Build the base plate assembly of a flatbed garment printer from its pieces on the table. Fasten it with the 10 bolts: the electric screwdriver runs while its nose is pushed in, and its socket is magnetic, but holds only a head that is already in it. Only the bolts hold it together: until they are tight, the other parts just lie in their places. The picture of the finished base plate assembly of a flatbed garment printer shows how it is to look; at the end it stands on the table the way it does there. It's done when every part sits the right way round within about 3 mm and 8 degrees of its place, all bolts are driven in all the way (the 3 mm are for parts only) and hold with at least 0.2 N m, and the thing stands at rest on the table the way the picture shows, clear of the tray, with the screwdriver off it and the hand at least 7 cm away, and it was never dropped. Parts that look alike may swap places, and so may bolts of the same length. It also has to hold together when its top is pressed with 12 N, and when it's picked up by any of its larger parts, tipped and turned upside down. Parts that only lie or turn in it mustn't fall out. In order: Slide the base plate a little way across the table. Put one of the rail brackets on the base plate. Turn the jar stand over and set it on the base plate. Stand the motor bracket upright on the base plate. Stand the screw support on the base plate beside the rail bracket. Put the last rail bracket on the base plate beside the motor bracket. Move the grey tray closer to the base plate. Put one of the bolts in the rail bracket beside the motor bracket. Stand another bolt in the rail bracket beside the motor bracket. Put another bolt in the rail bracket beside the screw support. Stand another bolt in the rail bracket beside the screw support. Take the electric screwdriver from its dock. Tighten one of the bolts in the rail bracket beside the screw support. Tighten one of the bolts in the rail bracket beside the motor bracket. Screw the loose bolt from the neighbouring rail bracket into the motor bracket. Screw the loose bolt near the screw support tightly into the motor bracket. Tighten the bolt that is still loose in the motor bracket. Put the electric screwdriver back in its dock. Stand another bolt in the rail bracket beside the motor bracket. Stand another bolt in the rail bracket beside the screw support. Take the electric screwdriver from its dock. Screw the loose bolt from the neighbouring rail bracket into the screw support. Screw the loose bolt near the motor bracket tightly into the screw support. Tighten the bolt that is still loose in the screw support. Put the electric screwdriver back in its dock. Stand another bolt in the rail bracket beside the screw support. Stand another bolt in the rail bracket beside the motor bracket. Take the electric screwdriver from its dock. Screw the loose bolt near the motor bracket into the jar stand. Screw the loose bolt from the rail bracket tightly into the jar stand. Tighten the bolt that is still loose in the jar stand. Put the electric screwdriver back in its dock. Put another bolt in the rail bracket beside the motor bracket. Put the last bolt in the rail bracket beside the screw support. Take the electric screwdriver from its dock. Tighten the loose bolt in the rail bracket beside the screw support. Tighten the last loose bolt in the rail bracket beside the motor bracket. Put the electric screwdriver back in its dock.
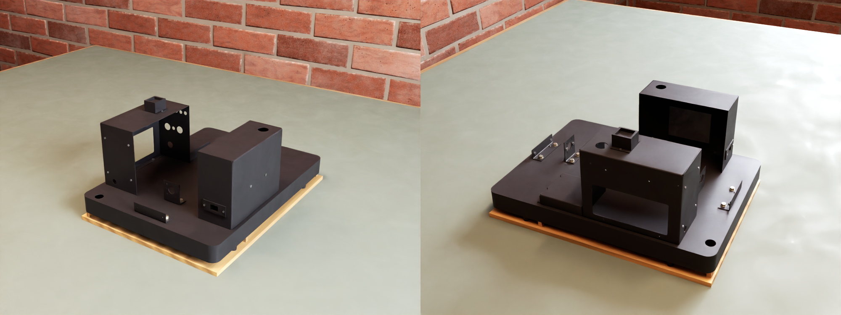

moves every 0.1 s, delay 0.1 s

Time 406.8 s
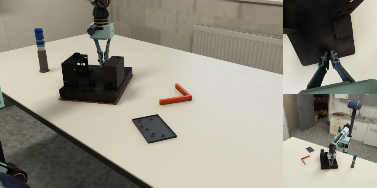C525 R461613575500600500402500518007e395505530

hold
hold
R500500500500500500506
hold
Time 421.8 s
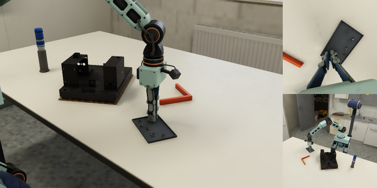C525 R513622470500600500462500408007e445498479

hold
R501502500
hold
R500501501
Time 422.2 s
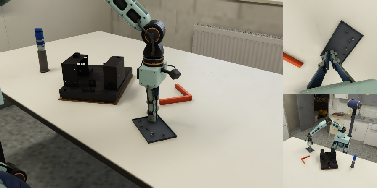C525 R514622470500600500462500408006e445498479

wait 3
R500498500
R500493500
R499485502500501500500e493493505
R497478506
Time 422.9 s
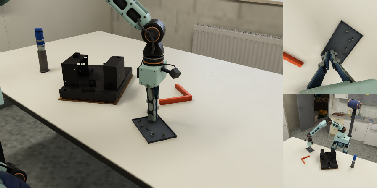C525 R513619471500600500461500408006e443497479

R492474513500502500500
R487472520500503500500
R482471528500504501500
R480473534500505501500
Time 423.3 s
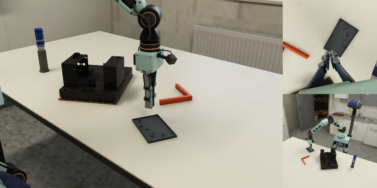C525 R508607479501600500457501410006e435488484

R479473537500506500500
R478473536499506500500
R477473536500505501500
R478474537500505501500
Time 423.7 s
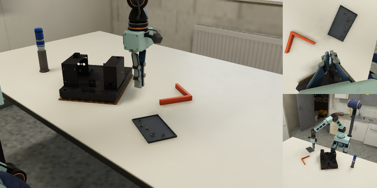C525 R500596493501600500450500413006e423480490

R478477537500506501500
R477479539500506501500
R476484539500506501500
R476489540500506500500
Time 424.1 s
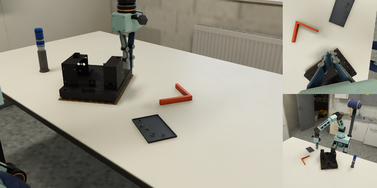C525 R490586510500600500443500418006e412475494

R477495537500505500500
R480500532500505501500
R485502522500504501500
R490502514
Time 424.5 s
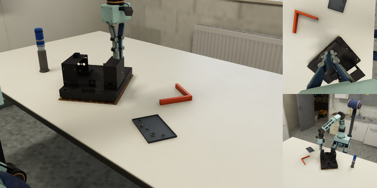C525 R480584525500600500436500423006e406475499

R495501507501501500500
hold
hold
hold
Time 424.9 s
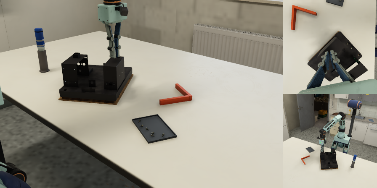C525 R478585528500600500435500424006e405475499

hold
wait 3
R500501500
R500503500
R501505500
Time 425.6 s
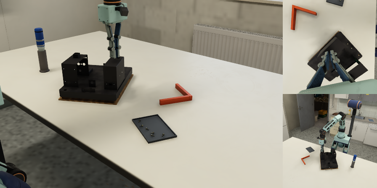C525 R478586528500600500435500424006e405475499

R501507499
R500509499
R499507500
R500504500
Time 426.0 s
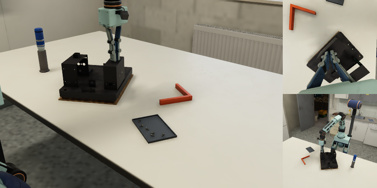C525 R478589527500600500435500424006e406476500

hold
hold
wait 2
R500501500500500500506
hold
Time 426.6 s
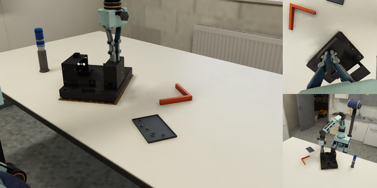C525 R478589527500600500435500424006e406476500

hold
hold
hold
hold
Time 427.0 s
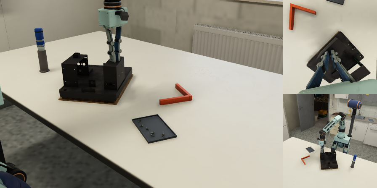C525 R478589527500600501435501424012e406476500

hold
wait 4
R500501499
R500499499499500500500
R500496499498500499500
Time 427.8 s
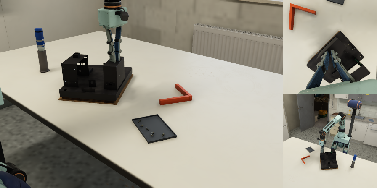C525 R478589527500600500435500424012e406476500

R499494501496500496500
R498493502494500492503
R497494502490500488500
R497496502487500486496
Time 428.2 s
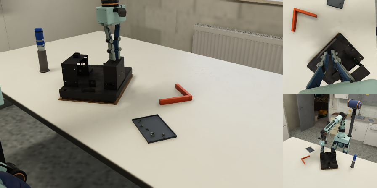C525 R478586528509599493435501424016e399475503

R496499504485500483500
R496500503484500482500e458515533
R496500504484500481500
R496500503484500481500
